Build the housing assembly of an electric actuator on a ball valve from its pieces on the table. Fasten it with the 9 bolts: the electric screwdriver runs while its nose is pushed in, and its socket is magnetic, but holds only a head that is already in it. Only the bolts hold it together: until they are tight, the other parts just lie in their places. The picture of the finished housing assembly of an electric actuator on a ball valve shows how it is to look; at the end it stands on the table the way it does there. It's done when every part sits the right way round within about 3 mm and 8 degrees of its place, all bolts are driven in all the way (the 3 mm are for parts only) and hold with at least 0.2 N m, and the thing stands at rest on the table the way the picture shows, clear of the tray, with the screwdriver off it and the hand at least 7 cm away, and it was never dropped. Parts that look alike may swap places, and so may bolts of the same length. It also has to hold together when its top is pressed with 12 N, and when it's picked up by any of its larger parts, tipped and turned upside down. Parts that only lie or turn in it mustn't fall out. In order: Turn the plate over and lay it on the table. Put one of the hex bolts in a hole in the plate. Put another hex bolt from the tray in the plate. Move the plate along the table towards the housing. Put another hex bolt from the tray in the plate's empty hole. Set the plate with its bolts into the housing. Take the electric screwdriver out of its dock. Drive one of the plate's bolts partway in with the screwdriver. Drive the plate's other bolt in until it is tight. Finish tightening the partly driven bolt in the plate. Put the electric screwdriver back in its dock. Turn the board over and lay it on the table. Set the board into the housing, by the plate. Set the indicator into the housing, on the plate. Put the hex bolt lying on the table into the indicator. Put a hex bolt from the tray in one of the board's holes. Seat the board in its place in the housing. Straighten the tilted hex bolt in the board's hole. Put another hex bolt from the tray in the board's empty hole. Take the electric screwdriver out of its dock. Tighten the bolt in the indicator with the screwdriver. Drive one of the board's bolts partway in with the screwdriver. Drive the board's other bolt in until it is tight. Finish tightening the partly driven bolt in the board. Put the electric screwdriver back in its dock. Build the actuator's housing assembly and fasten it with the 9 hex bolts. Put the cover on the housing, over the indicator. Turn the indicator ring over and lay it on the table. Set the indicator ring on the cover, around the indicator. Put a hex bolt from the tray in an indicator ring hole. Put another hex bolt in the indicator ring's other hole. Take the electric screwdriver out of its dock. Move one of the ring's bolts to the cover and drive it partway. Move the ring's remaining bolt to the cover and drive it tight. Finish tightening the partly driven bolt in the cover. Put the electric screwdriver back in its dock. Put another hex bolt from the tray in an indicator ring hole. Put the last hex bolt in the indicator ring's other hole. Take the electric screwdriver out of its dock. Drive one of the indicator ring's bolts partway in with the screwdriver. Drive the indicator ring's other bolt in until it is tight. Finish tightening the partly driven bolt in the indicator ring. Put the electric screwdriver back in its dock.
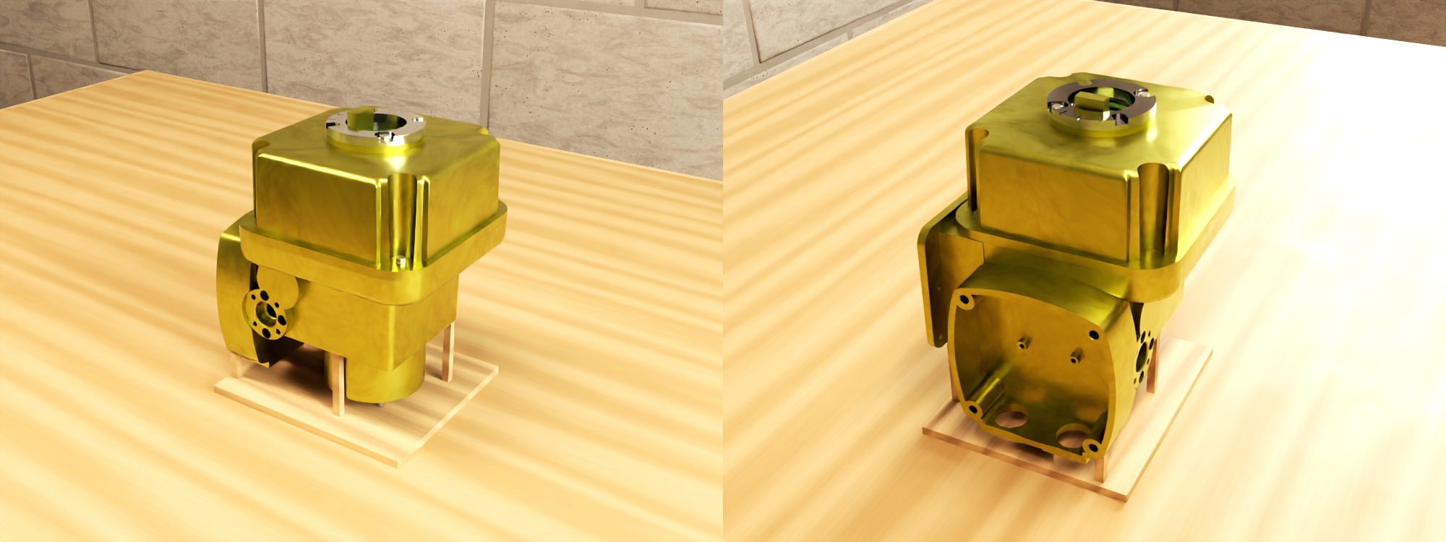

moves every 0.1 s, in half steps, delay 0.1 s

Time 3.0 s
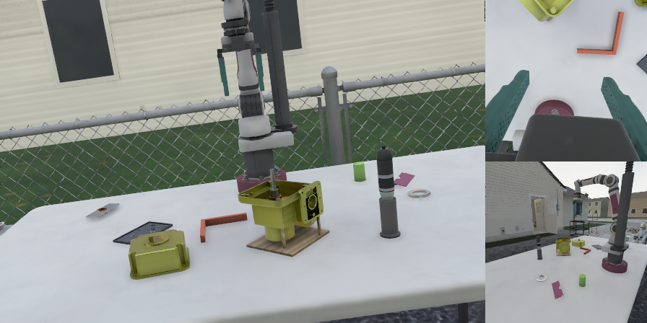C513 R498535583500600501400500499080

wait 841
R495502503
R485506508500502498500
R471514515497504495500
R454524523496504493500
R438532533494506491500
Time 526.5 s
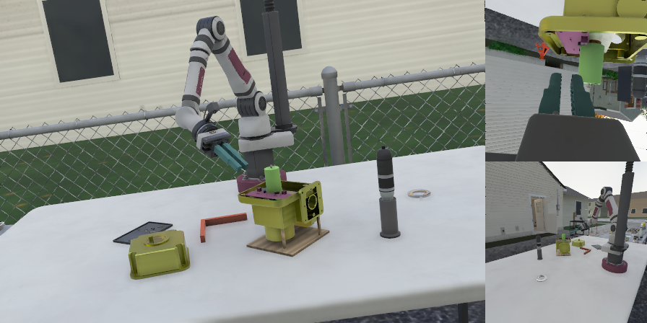C513 R488579556551551430580502560010

R406538545529520526500
R406536545531518526500
R404538548533518525500
R404542548534518523500
R406542547534518521500
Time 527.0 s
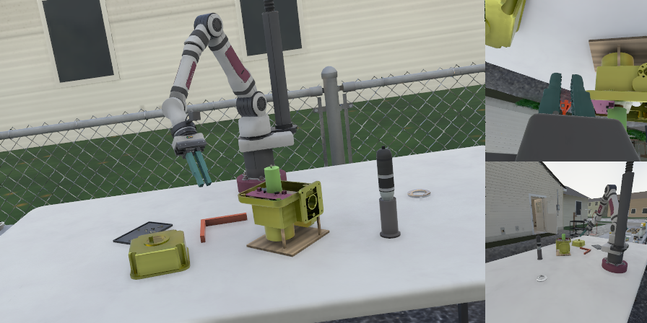C513 R462590569525577441588507547010

R406542547535516518500
R408544547535516516500
R411544548536516514500
R412544552538516512500
R412544552537516510500
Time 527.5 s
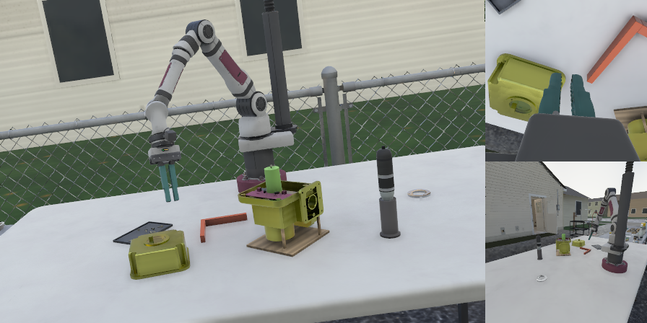C513 R434603584504595470593507535010

R414548552537516508500
R421550550534514506500
R429550546532512505500
R439546539528512504500
R456538529521508503500
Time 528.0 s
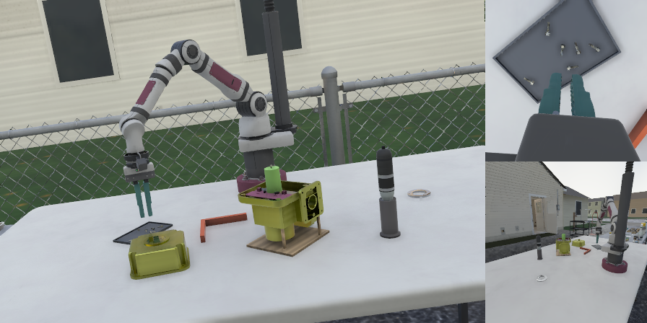C513 R413616597499600501597501524010

R470530520513504503500
R482520510507504502500
R491512504504502501500
hold
hold
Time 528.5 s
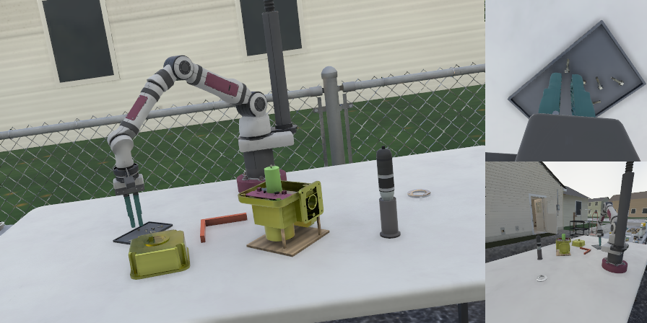C513 R407621600498599510598500520010

hold
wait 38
R500502502
R502508501
R502514501500498500500
R502514500
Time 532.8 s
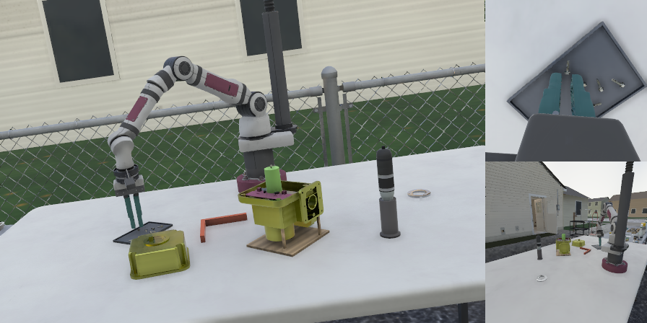C513 R407623601498599510598500521010

R500512500
R500512500
R500508500
R500504500
R500502500500500500490
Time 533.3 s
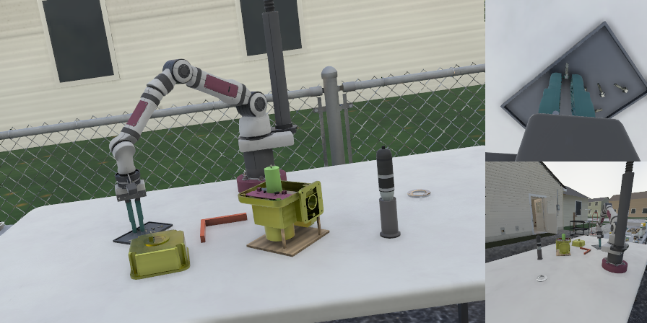C513 R407626601498599510598500521011

hold
hold
hold
hold
hold
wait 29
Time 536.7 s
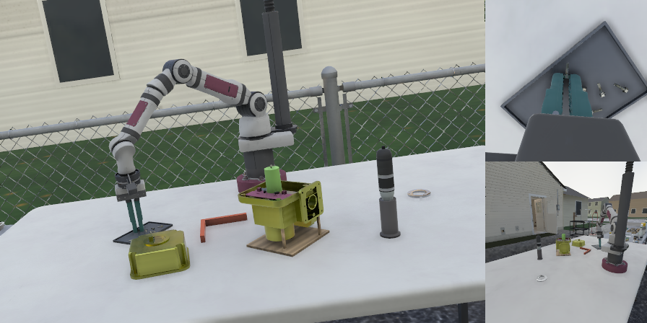C513 R407626601498599510598500521006

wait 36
R500500500
R500496498500498500500
R503486495502492500500
R506472492506484501500
R511458485509474502500
R515444476513462501500
R520434471516452500500
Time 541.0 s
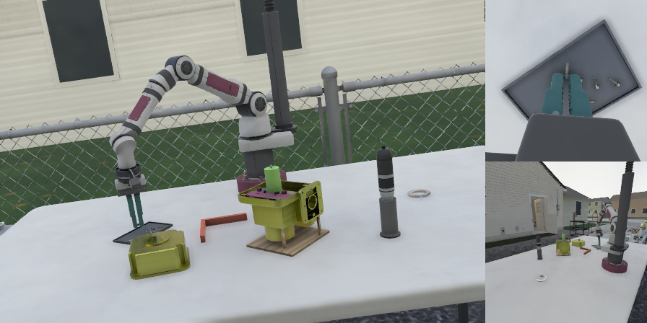C513 R409618598495599514593500537006

R523430468518446500500
R528430464520444499500
R528432464522442499500
R530436464522442499500
R530438464523444501500
